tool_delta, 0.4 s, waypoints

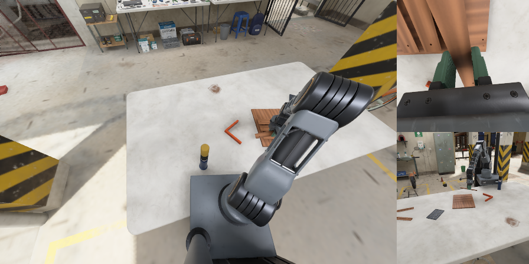R 433 631 417, 12 99 8, 10 7 -99, 27. Base. Camera 733, 0 83 55, 100 0 0

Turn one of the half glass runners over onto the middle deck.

R561534545494474509491
